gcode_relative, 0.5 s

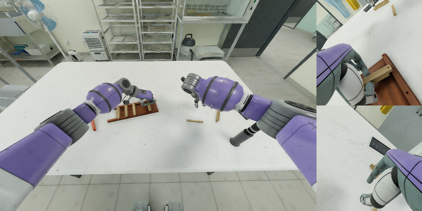R 560 -247 836, 2 -5 -100, 23 -97 5, 15, tips 15 26 124, 15 68 125, 7 44 74, -10 40 66. L 613 61 780, 11 -9 -99, -24 96 -11, 6, tips 18 -31 107, 18 -60 108, 7 -44 65, -10 -42 58. Base. Head 0 50. Camera 164 0 1307, 64 0 -77, 0 -100 0

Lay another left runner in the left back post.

T1 G91 G1 X0.0 Y0.0 Z0.0 A0.0 B0.0 C0.0 S14.7
T2 G91 G1 X-1.4 Y-1.8 Z1.4 A-2.2 B0.4 C-1.2 S0.0
